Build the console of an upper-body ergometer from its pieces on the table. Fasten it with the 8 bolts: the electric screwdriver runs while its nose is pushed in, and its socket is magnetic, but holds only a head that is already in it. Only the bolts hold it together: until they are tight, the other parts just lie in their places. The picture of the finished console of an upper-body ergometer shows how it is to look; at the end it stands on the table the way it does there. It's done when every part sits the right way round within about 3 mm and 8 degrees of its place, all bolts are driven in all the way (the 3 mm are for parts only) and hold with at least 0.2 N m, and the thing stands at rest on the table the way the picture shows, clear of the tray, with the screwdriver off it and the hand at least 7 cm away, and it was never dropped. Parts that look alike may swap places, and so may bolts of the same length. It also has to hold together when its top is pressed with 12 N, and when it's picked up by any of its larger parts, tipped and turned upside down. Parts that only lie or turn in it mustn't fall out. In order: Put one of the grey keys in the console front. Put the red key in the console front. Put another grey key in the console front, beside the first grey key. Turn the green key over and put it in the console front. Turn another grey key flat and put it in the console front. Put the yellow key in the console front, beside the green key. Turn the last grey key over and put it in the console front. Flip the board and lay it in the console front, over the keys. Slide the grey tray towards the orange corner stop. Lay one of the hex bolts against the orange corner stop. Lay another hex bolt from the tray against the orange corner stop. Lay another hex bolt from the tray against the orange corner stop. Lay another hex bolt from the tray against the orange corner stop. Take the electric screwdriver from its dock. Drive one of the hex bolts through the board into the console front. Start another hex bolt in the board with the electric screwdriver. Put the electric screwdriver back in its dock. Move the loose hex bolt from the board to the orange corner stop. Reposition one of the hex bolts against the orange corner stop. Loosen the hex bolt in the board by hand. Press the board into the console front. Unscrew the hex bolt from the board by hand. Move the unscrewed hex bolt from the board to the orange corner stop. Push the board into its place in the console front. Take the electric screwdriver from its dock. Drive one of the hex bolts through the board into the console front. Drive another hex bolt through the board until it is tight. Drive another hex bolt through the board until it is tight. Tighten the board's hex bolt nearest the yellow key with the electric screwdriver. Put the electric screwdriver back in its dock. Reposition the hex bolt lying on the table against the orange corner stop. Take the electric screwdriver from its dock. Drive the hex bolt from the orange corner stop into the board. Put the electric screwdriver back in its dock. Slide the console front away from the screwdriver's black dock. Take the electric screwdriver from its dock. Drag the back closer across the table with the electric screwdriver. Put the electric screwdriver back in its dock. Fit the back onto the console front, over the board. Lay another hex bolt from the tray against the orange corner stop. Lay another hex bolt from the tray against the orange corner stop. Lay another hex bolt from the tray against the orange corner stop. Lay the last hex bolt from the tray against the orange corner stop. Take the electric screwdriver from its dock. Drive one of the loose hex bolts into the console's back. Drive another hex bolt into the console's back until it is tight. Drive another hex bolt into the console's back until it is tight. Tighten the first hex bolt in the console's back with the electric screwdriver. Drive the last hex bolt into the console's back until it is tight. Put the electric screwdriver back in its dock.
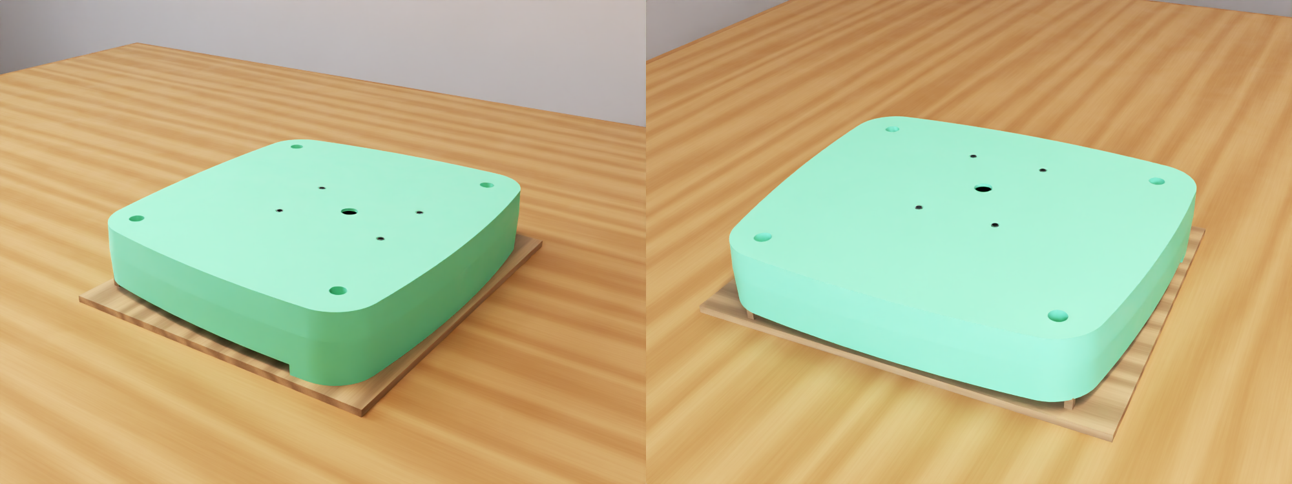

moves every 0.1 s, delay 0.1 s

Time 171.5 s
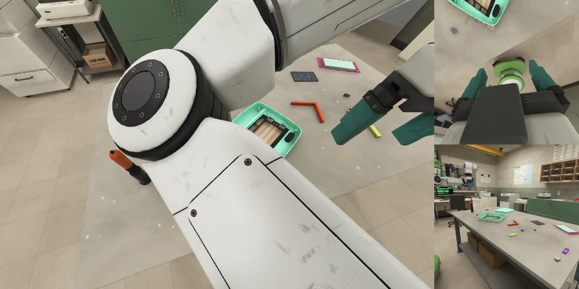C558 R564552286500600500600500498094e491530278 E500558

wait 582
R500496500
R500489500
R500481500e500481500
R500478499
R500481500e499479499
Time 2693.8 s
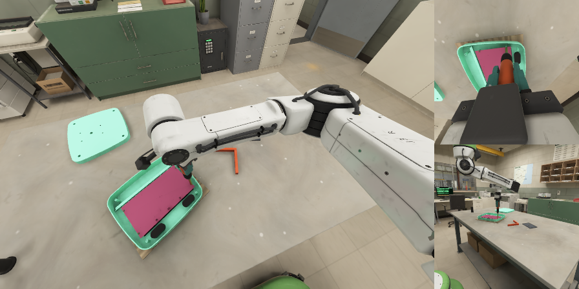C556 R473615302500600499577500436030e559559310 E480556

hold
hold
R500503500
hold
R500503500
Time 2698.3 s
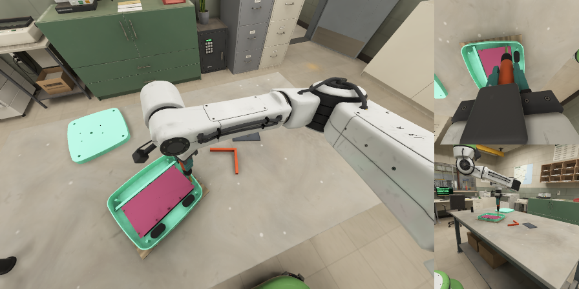C556 R474608303499600499577500436030e560555311 E480556

hold
hold
R500499500
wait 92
R500498500500499500500
R498490500500496500500
R495482499500491500500
R489479496500481500500
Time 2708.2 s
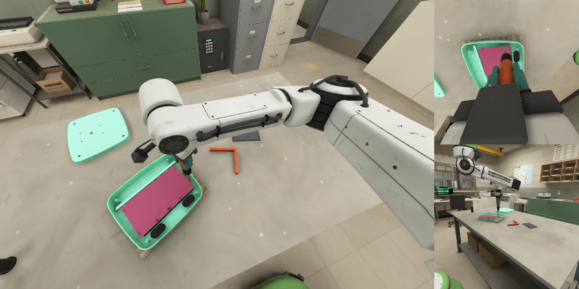C556 R474606303499600499579500439030e560555311 E480556

R484481494500471500500
R481481494500466501500e480481505
R481481495500465501500
R481482495501465500500
R482484493501465500500
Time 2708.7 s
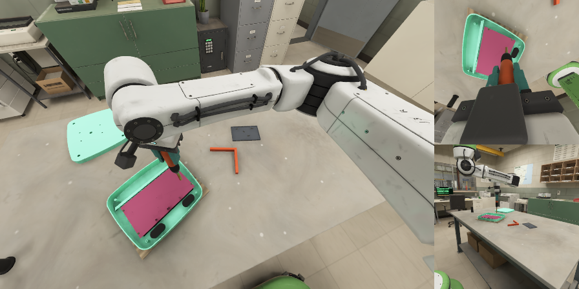C557 R464595301500600499600500496030e548544315 E480556

R482487492500465500500e481486500
R483490493500465500500
R482494493500465500500
R481497493500465501500
R480497493500465501500e480493497
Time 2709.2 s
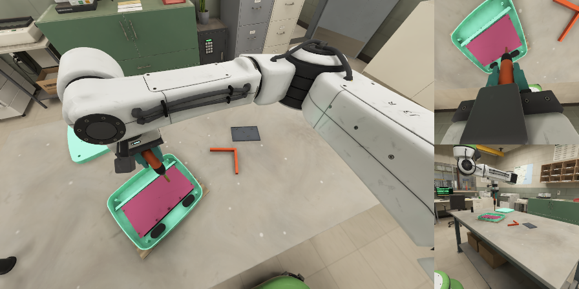C556 R454592296500600499583501555030e539541313 E480556

R480497493501464500500
R480498493501464500500
R481498493500465500500
R482498493500465500500e481494495
R482498493500465500500
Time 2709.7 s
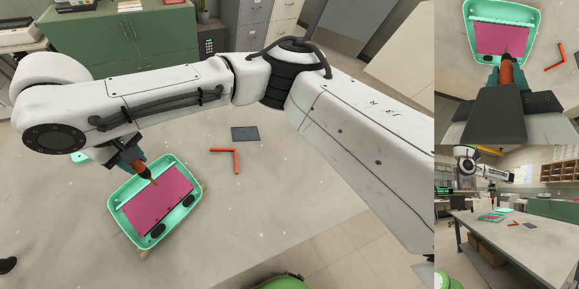C556 R444591293500600499534500594030e528538311 E480556

R481499493500465500500
R481499493500465500500
R481498492501465501500e481495494
R481499493501465501500
R481499493500464500500
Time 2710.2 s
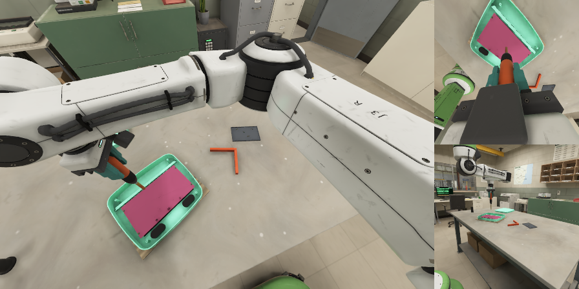C556 R435591289500600500477500597030e520536308 E480556

R482498494500464500500e481494491
R482499494500465500500
R482499494501465500500
R482501494500466500500
R482499494500467500500
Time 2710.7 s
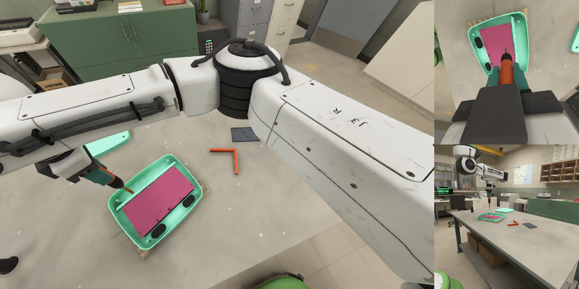C556 R425593286500600501423500564030e511536303 E480556

R485499495500473500500e486496492
R489499495501481500500
R495498498501490500500
hold
hold
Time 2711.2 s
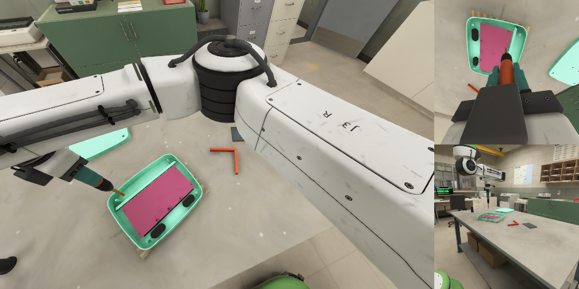C556 R420592284500600501406500533030e504534300 E480556

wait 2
B500501500
B499504500
B499510500
B498516500
B497521500
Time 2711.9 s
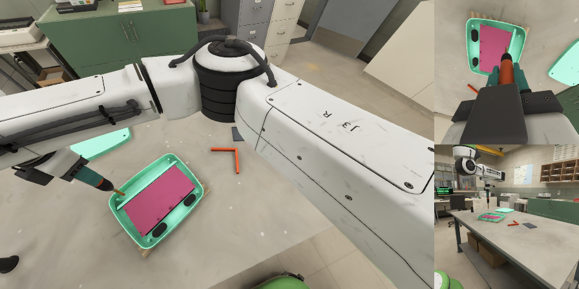C556 R418592283500600501406500534030e501534298 E480556

B496526500
B496532499
B495537499
B494541500
B494545500
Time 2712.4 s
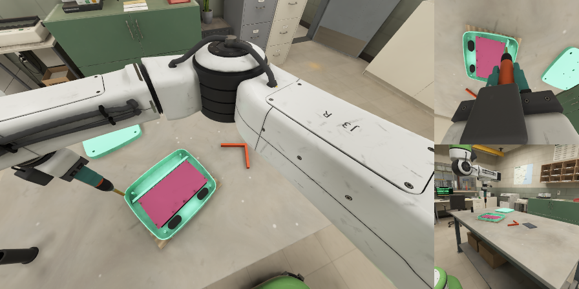C556 R415591282500600501406500533030e497533297 E480556

B493548500
B493550500
B493552500
B493554499
B493555499
